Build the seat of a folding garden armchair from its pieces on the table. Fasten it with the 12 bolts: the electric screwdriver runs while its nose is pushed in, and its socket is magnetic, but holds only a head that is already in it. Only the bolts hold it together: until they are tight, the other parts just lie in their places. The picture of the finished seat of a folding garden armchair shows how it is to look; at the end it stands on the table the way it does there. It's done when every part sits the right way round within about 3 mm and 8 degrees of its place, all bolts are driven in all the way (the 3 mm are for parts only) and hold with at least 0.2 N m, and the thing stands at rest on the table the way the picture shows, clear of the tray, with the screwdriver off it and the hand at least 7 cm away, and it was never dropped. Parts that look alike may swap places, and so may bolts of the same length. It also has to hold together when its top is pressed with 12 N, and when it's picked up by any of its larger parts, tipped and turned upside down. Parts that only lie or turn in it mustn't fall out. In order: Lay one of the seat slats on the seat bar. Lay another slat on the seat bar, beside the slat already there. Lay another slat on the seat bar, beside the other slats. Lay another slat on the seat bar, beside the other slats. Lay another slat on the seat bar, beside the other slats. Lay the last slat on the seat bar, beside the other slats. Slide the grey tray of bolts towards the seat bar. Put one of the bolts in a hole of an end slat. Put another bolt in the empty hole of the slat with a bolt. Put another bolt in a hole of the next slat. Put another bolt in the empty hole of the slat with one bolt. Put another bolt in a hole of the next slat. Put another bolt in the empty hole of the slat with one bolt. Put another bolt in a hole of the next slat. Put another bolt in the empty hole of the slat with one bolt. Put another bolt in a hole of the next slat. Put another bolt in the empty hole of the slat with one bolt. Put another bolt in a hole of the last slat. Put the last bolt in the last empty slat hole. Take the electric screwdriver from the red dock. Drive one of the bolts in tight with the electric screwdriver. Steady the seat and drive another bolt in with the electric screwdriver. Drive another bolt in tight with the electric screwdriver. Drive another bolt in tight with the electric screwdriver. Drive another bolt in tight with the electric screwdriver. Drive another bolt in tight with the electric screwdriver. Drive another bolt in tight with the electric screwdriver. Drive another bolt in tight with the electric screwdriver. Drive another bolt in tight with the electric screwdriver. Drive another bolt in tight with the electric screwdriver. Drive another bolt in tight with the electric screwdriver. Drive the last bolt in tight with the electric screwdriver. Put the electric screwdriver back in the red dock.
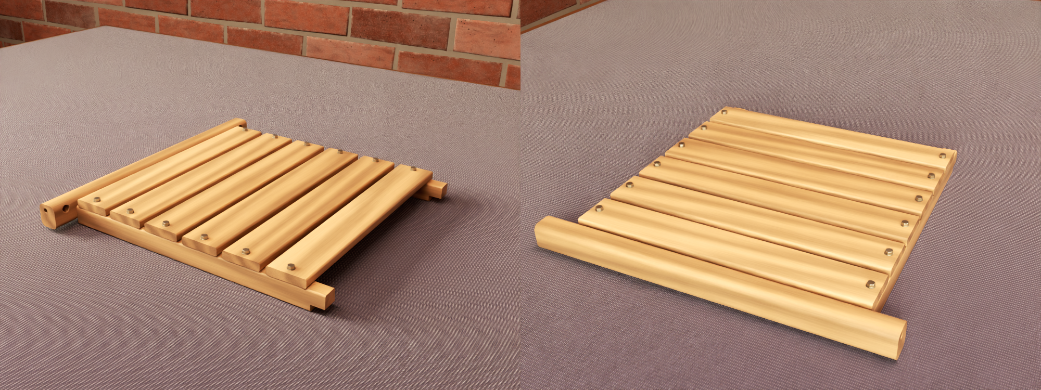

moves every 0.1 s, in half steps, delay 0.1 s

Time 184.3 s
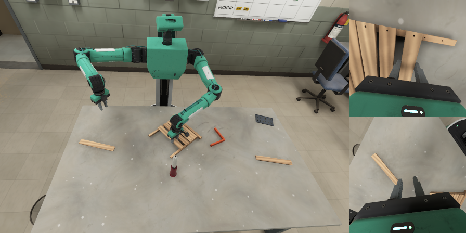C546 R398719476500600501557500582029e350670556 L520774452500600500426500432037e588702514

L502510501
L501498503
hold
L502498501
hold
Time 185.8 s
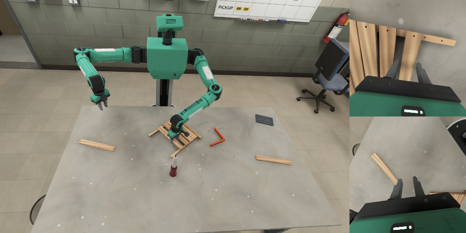C546 R398719476500600501557499582029e350670556 L521771452500600500427500432048e589701514

L498470504500488500500
L492474503500474500500
L487482504500460500500
L484490505500446500500e485498495
Re503500495 L484496505499436502522
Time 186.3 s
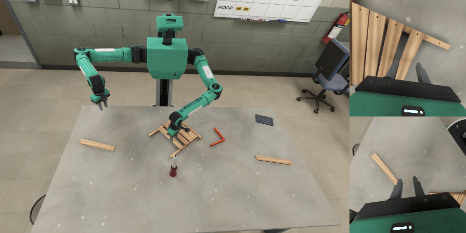C546 R398719476500600501557500582029e350671556 L518766452500600500450500414048e588699513

L484498505500432500500
L481496506500430500500
L480502508500430500500
L478500507500430500500
L479498505500430500500
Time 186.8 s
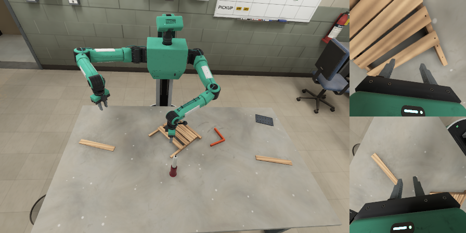C546 R398719476500600501557499582029e350670556 L512766454500600500513500401070e584700513

L481498506500432500500
L483498507500436500500e481502497
L485498503500442500500
L489498504499456502500
L494500504499472502500
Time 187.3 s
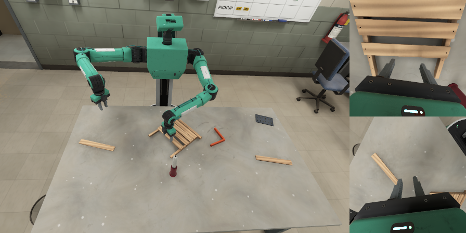C546 R398719476500600501557499582029e350670556 L507767454500600500565500424070e580701512

L496498503500484500500
hold
L501498503
hold
hold
hold
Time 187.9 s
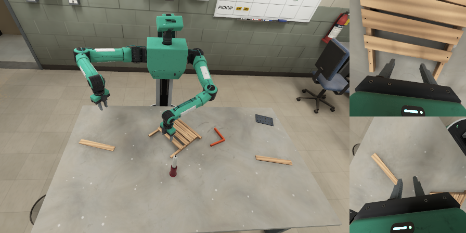C546 R398719476500600501557499582029e350670556 L507767454500600500568500427070e580701512

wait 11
L501498503500500500536
L501504503
L501512503
L501522503
L501528503499500502500
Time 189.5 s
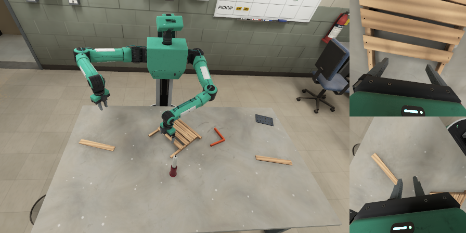C546 R398719476500600501557499582029e350670556 L507769455500600500568500427106e579703512

L503526504
L505520503
L508512506
L509506509
L509500509e504496500
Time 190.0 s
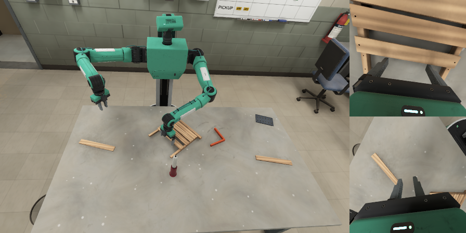C546 R398719476500600501557499582029e350670556 L507774455500600500568500427106e580706513

L509498509
L510498507
L511500510
L509498509
L508496506
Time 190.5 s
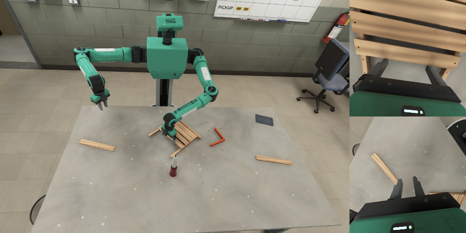C546 R398719476500600501557499582029e350670556 L510775457500600500568500427106e583705513

L506496505
hold
hold
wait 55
R503494504 L502494501
R504488502 L502488501
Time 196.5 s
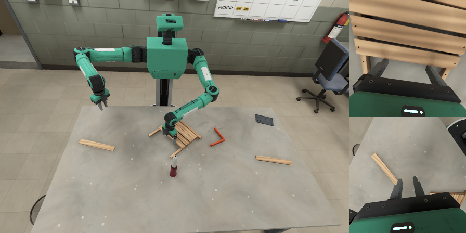C546 R398719476500600501557499582029e350670556 L510774458500600500568500427106e584705514

R502478501 L499478502
R502468501 L497470501
R502470496500498500500 L506460496
R501484489500496500500 L520454492
R501512476500492500500 L542454488500502500500
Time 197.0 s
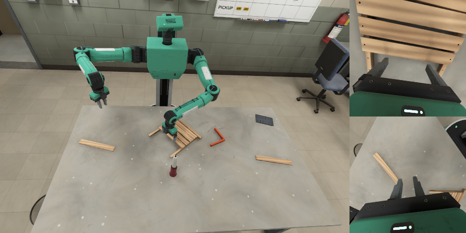C546 R397714475500600501557499582029e351668554 L511767457500600500568500427106e586701513

R498540463500488500500 L565460486e541474507
R497564453499486502500 L584462484
R498578447499484502531 L595462485
R497586445499482502500e528518454 L598462487
R495590444498482499500 L600462488
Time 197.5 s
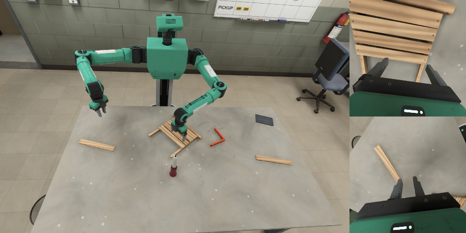C546 R397729463500600501546499589041e356672545 L531756452500600500568500426106e601695517

R496588446498482499500 L599462494500502500500e557478525
R498586447497482501500 L597460504
R498584447497482501500 L597460516
R496584446497484501500 L600460524
R496582451497484501500 L600456528
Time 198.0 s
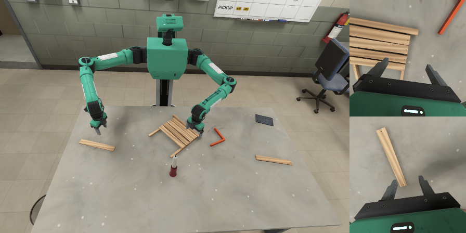C546 R395755446500600501529499596060e365681532 L560745454500600499567500426106e619690527

R497576458497486501500 L598458532501502498500e561478547
R498566470500490500500 L596458536
R499552484 L595460535
R501538494497498501500 L591462537500500500500
R500520500 L587462544
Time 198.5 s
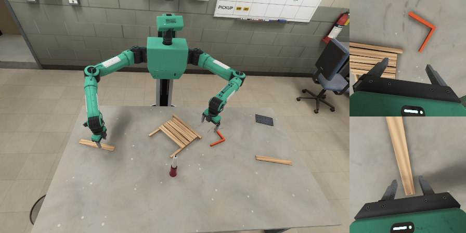C546 R394772439499600501522499598060e373689525 L586735463500600499566499425106e636686542

R501508503 L583462553e550484561
Re507502495 L578462562500502500500
L577462568e548490569
L576460572
L568470568
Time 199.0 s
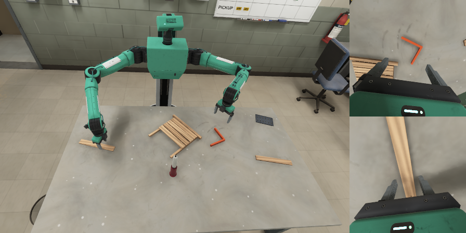C546 R394774439499600500522500598060e373689525 L607725479500600499566499425106e650682562

L558468559
L544474547
L529482531
L516490517
hold
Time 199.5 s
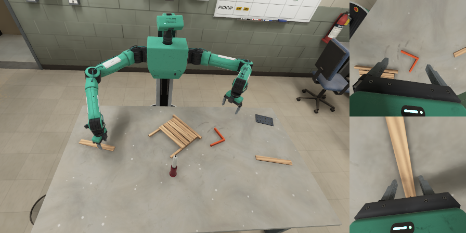C546 R394773439499600500522500598060e373689525 L618719489500600499566499425106e656682574

hold
hold
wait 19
R499500502
R496504500
R496506500
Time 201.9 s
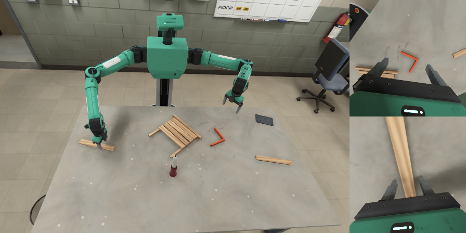C546 R394774439499600500521500598060e373690525 L618719490500600499566500425106e656682574

R496506500501500498500
R497508501
R497508501
R499508502
R499508502
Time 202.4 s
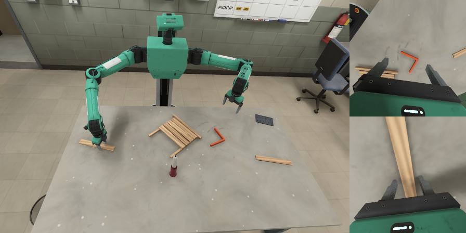C546 R393777438500600501521499598060e374691524 L618719490500600499566500425106e656682574

R498510504
R498510504
R498506504
hold
R501498503500500500473
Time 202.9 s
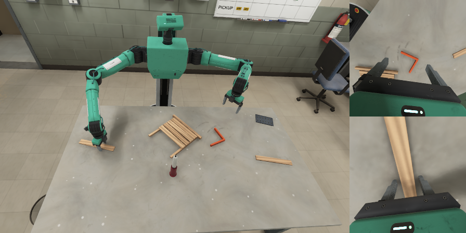C546 R393779439500600501521499598060e374692524 L618719490500600499566500425106e656682574

hold
hold
R499498502
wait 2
R499498502500502500495
hold
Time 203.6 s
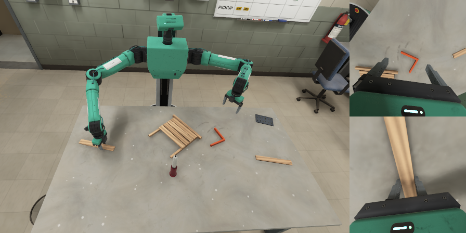C546 R393779439500600501522499598037e374692524 L618719490500600499566500425106e656682574

hold
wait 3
R499498502500500500490
R501494503
R501486503
R501474503
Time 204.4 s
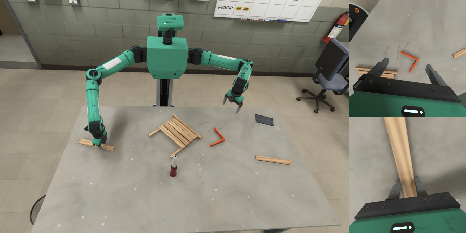C546 R393779439500600501522499597037e374692524 L618719490500600499566500425106e656682574

R502462501
R503456499
R505452498
R522458493500502500500
R541464485500506500500
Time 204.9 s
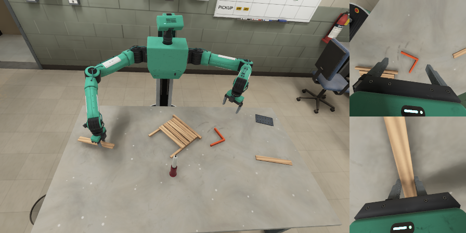C546 R394768438500600501523499597037e373687524 L618719490500600499566500425106e656682574

R565472474500508500500
R581478465499512502500
R591484461499514502500
R593486462500512500500
R595488468498512499500
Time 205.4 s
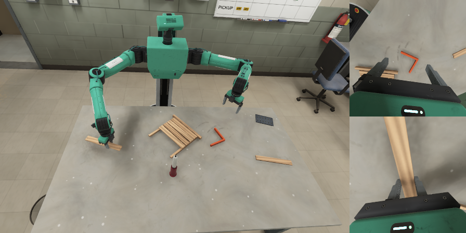C546 R417762428500600501533499594037e388686514 L618719490500600499566500425106e656682574

R599490472497514501500e579498459
R603490483499514502500
R605490493500514500500
R607492501498516499500
R607492505498516499500 L498498504
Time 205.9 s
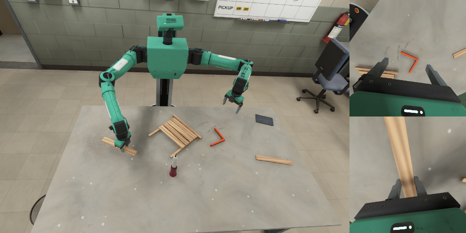C546 R445760424499600500546500589037e406686506 L618719490500600499566500425106e656682574

R605496509500514500500
R603500510500514500500
R603502514500516500500
R600500519498516499500
R597500529498514499500
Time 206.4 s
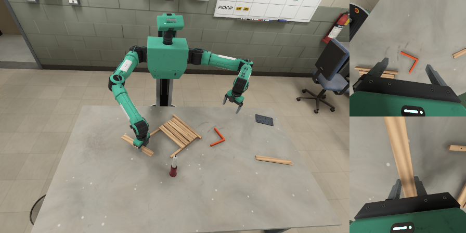C546 R474761427499600500558501581037e422686502 L618720490500600499566500425106e656682574

R595498537500512500500
R593498543500512500500e555494494
R591500546500514500500 Le497500492
R589502550500514500500
R585508550501512498500
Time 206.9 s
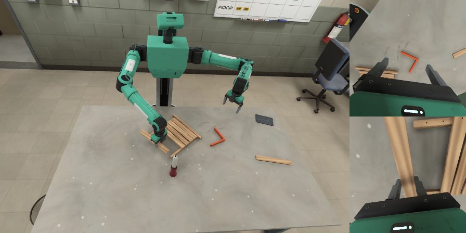C546 R497761436499600500567501574037e435685501 L618720490500600499566500425106e656682574

R571508541501510498500
R551520533500508500500
R529528522500506500500
R514530512e522516500
R503524504 Le496500494
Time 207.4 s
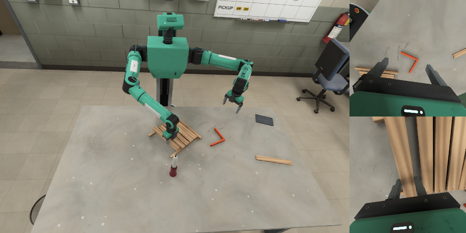C546 R512767445499600500573501569037e442688501 L618719490500600499566500425106e656683574

R499516502
hold
hold
R497498501
hold
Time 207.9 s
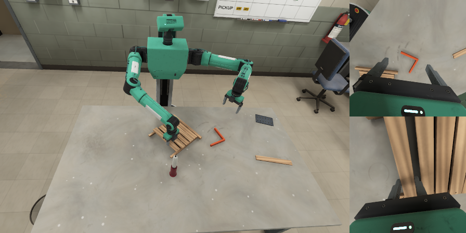C546 R512770445499600500573501569037e443689501 L618719490500600499566500425106e656682574

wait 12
R498498504
R498502504
R499506502
R501510503
R501510503500502500500
